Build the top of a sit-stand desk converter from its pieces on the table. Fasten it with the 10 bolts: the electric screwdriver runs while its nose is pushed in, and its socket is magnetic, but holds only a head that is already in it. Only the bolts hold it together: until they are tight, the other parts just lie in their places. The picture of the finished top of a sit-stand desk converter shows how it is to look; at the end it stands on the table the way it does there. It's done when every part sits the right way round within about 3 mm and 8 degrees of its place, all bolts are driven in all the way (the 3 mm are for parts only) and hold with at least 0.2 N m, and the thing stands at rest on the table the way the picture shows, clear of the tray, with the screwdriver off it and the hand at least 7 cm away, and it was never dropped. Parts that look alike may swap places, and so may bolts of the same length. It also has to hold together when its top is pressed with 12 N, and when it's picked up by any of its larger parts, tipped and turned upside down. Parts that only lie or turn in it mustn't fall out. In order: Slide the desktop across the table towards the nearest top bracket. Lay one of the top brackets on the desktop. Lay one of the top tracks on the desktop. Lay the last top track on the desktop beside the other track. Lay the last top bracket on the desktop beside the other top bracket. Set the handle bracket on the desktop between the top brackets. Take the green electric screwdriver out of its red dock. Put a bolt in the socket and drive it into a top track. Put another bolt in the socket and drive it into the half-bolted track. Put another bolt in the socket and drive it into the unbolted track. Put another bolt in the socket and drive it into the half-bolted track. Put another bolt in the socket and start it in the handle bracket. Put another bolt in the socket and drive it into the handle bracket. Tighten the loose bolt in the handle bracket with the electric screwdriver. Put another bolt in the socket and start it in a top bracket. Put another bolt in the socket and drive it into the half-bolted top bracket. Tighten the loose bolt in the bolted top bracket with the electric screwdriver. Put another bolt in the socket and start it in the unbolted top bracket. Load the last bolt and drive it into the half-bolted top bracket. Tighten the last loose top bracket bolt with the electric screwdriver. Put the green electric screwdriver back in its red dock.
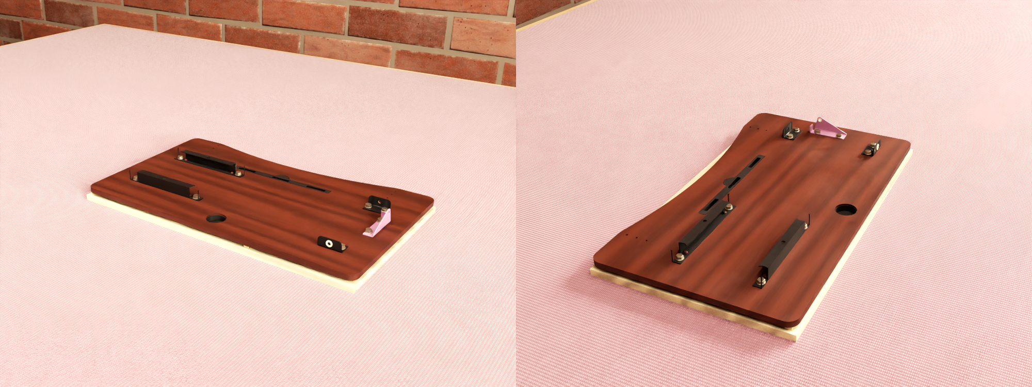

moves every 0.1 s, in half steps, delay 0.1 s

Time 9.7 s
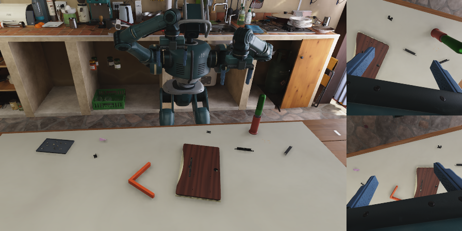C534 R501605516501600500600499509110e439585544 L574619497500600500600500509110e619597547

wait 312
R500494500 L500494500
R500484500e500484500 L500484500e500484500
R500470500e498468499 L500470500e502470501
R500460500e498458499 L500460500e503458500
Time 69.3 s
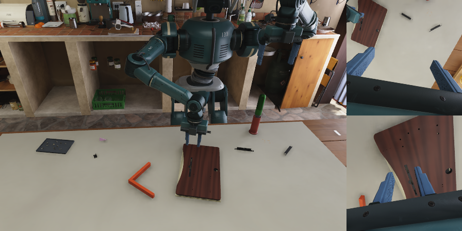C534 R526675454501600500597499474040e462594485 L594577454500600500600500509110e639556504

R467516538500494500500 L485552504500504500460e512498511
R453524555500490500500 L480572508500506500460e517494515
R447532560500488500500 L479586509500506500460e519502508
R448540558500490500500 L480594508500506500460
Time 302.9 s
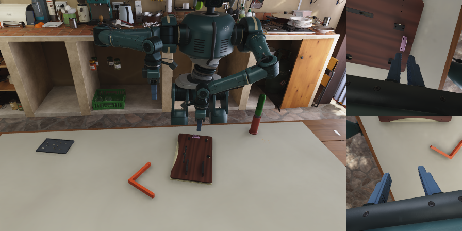C534 R482624474501600500507500400054e422574521 L537678489500600500515500599013e605595490

L523406506500486500540
L539412508500476500540
L550416506500468500539
L554420504502464501500
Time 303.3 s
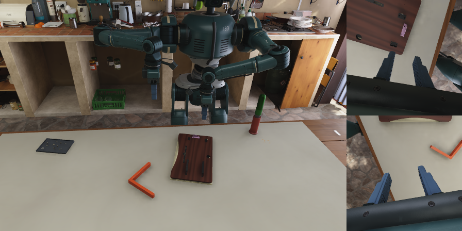C534 R482624474501600500507500400054e422574521 L542658490500600499503501600041e613584489

L557422507502464501500
L560426509501464498500
L567434509501466498500
L576440508501466498500e577458533
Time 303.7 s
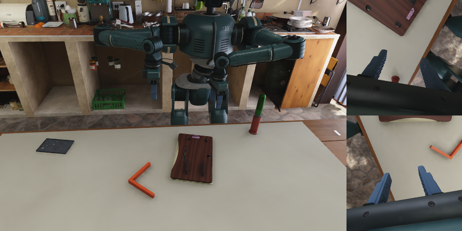C534 R482624474501600500507500400054e422574521 L555642492499600499477501597066e627574492

L585448509501468498500
L586454511500472500500
L591464511500474500500
L594472514501476498500
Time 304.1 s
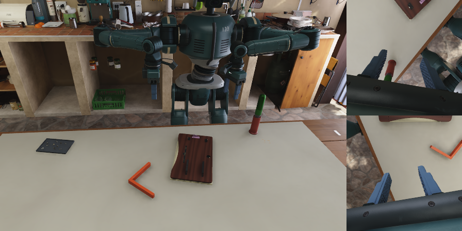C534 R482624474501600500507500400054e422574521 L573631494499600499455501589066e645567501

L583476511501478498500
L570476506501482498500e558490557
L550482502501486498500
L532490501501492498500
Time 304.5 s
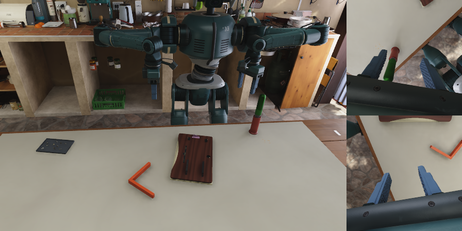C534 R482624474501600500507500400054e422574521 L590626496500600499442500582066e661566514

L516496499
hold
L500500500500500500500
hold
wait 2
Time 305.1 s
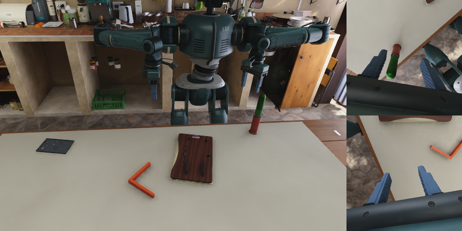C534 R482624474501600500507500400054e422574521 L593625496500600500440500580066e664565518

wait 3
B500498500
B500494500
B500488500
B500482500
B500477500
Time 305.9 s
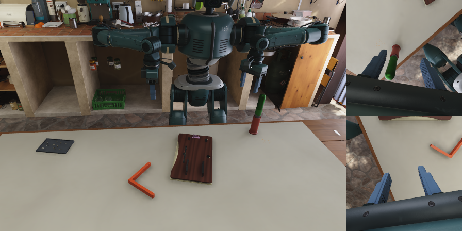C534 R479624474500600500507500400054e420574521 L590625496500600500440500580066e662565518

B499474500
B499470501
B499467501
B500465500
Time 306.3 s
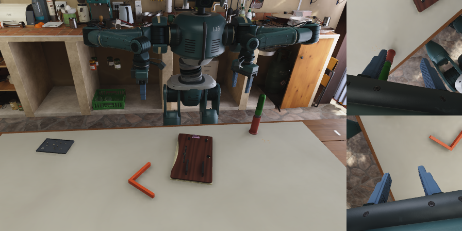C534 R469624473500600500507500400054e409574520 L580625495500600500440500580066e651565517

B500464500
B500463500
B499463500
B499464500
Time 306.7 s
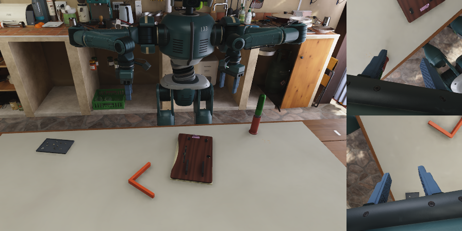C534 R451624472500600500508500400054e390574519 L562625493500600500440500580066e632565515

B500467501
B500470501
B500473500
B499477500
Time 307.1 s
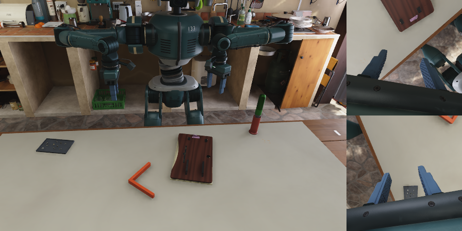C534 R439624471501600500508500400054e380574518 L550625492500600500440500580066e621565515

B499482500
B500487500
B500492500
hold
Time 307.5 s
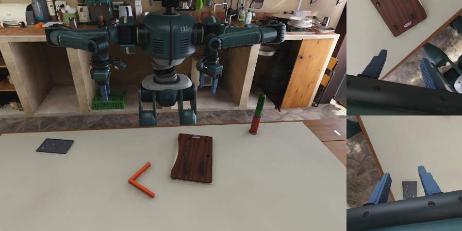C534 R430624470501600500508500400054e371574517 L541625492500600500440500580066e612565514

hold
hold
hold
hold
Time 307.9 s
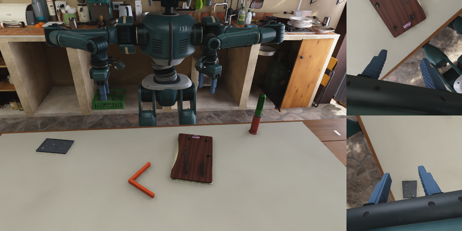C534 R430624470500600500508500400054e371574517 L541625492500600500440500580066e612565514

hold
hold
hold
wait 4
L506500502500498500500
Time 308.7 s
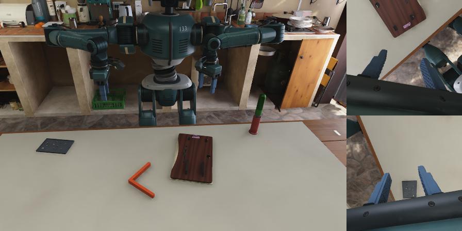C534 R430624470501600500508500400054e371574517 L541625492500600500440500580066e612565514

L523500506500492500500
L546500511500486500500
L571504514500480500500
L587506516500474500500
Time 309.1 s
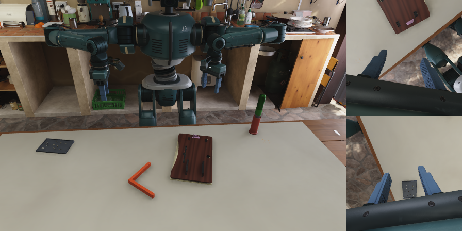C534 R430624470501600500508500400054e371574517 L550625494500600499433500574066e619568523

L591506514500470500500
L591506514500470500500
L593510518501470498500
L594510521501470498500
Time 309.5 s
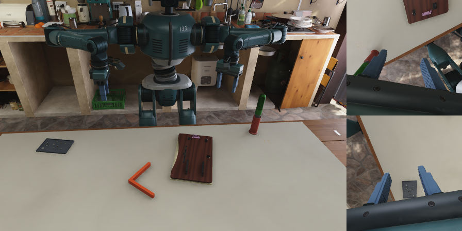C534 R430624470501600500508500400054e371574517 L570627497500600500418500557066e629574544

L595504519500470500500
L594498516500470500500
L592500517501472498500
L593504518501472498500
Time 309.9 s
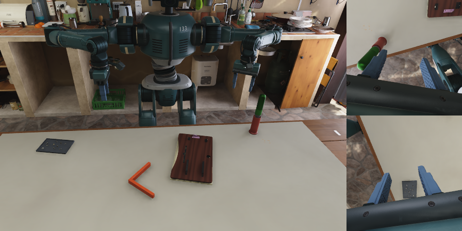C534 R430624470501600500508500400054e371574517 L590627501499600500407500538066e631579563

L594504521500470500500
L589504520500472500500
L577504516501476498500e493520544
L559504511500482497500
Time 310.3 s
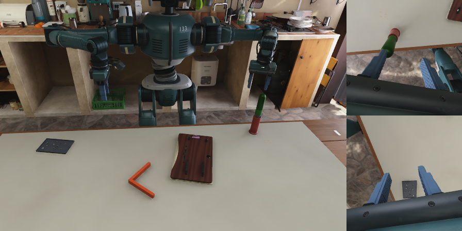C534 R430624470501600500508500400054e371574517 L608628505499600500402499518066e630583576

L540502507500488497500
L525500503500492500500
hold
hold
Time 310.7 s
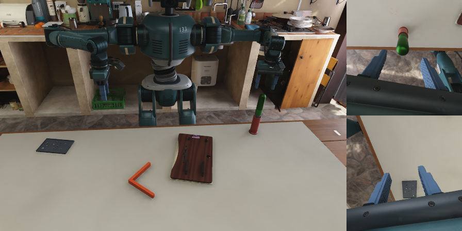C534 R430624470501600500508500400054e371574517 L615628506499600500401499512066e629585579

hold
hold
hold
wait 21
L500506500
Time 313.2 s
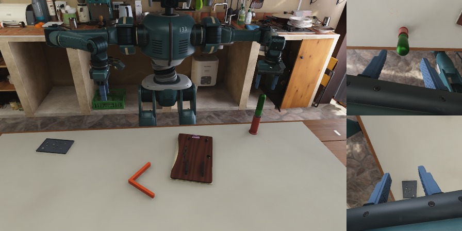C534 R430624470501600500508500400054e371574517 L614628506500600500401500512066e629585579

L500520503
L500534503501502498500
L503546502
L504552501
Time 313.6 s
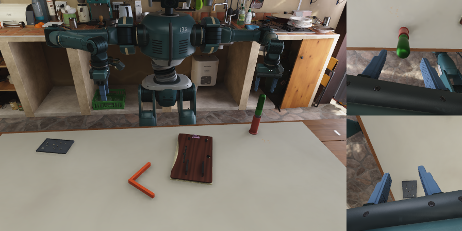C534 R430624470501600500508500400054e371574517 L615635506500600500401500513066e629584580

L504554501
L503554500
L502554501
L502550501
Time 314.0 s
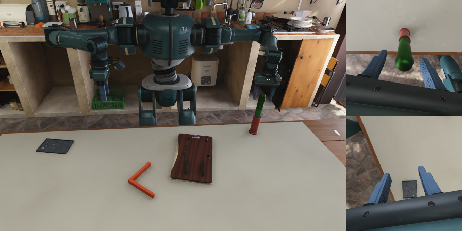C534 R430624470501600500508500400054e371574517 L615647506500600500401500513066e629584579

L500544500
L498534499
L498520499
L500508500
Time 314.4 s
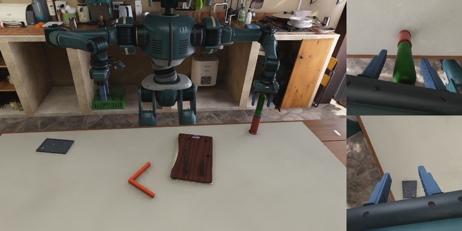C534 R430624470501600500508500400054e371574517 L615654506500600500401500513066e630583578

hold
hold
L500500500498500499460
L500500500498500499460
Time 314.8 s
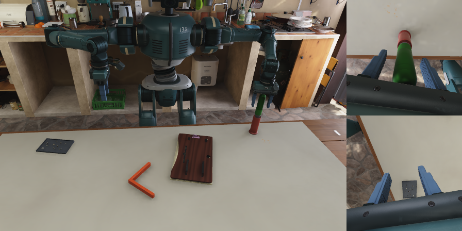C534 R430624470501600500508500400054e371574517 L615654506501600500401501513060e630583578

L500500500500500500460
L500500500502500501460
L500500500500500500460
L500500500500500500467
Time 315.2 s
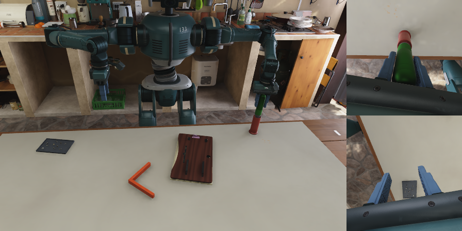C534 R430624470501600500508500400054e371574517 L615654506500600500401500513033e630583578

hold
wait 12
L500494500
L500482500e498508506
L497464500
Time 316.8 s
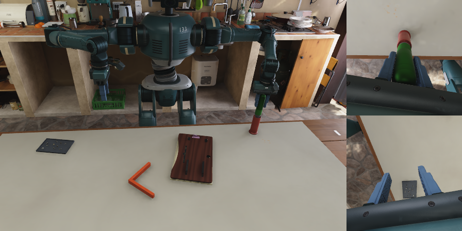C534 R430624470500600500508500400054e371575517 L615654506500600500401500513033e630584579

L494444501
L496430499
L500422500
L503418500
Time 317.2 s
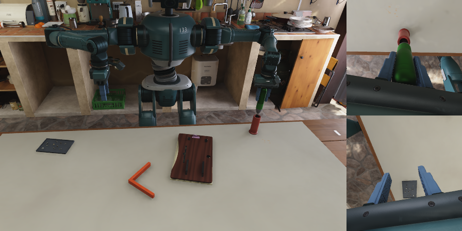C534 R430624470500600500508500400054e371575517 L615644507500600500401500513033e629584580

L504418498
L487432491
L456454483
L435474478
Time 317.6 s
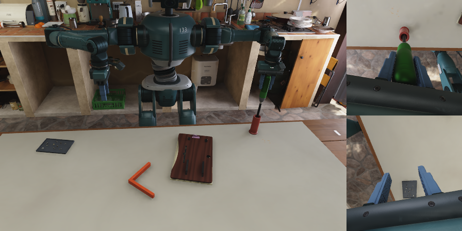C534 R430624470500600500508500400054e371575517 L613626505500600500401500513033e630583576

L432490478
L446498483
L462500487
L477498494
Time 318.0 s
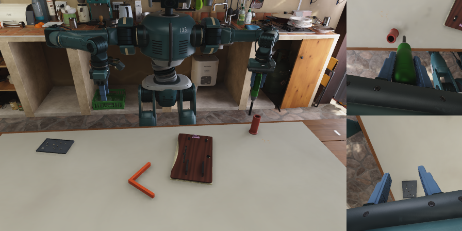C534 R430624470500600500508500400054e371575517 L601624502501600500401501513033e631582569

L491498499
hold
hold
hold
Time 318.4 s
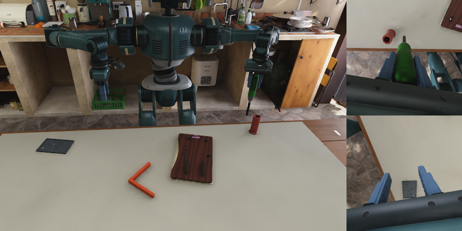C534 R430624470500600500508500400054e371575517 L598624501500600500401500513033e631581567

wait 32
R500500500500500500494
R490504500500496500500 L490500493
R477512498500488500494 L477502484
R456526496500478500494 L461504469
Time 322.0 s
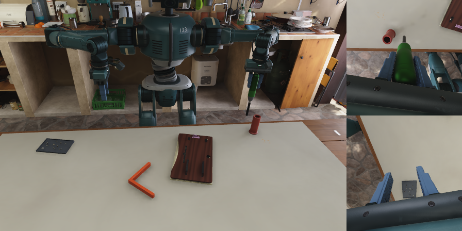C534 R429624470500600500509500400048e370575517 L598625500500600500401500513033e631581566

R441536497500468500494 L444506455
R431544497500462500494 L432510448
R427546494500462500494 L425512446
R426548493500462500494 L424512445
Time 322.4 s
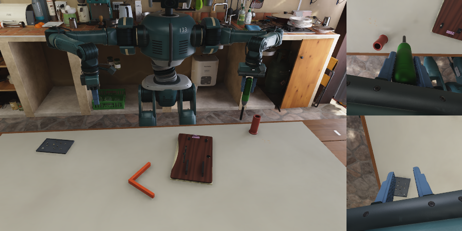C534 R416632469501600500533499406032e366580528 L585627490500600500401500513033e630579547

R427546494500462500494 L422510444
R429548496500462500494 L423508442e465488405
R431548497500462500494 L423508442
R431548497499460502494 L422508444
